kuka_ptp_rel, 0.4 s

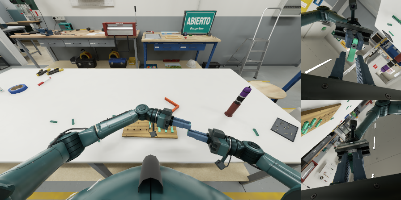R joints -20 60 -12 118 155 -40 -82, 346 -169 150, 37 93 0, -81 32 50, 10. L joints 46 15 -68 83 138 -51 -59, 367 -156 177, -35 -94 1, 81 -31 -50, 23. Torso joints 372. Base. Head 0 42. Camera 113 0 547, 74 0 -67, 0 -100 0

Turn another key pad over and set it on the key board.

R: GRIP(0.1)
L: PTP_REL {A1 -0.17, A2 -0.06, A3 0.12, A4 -0.10, A5 0.07, A6 -0.08, A7 -0.17}
L: GRIP(0.0)
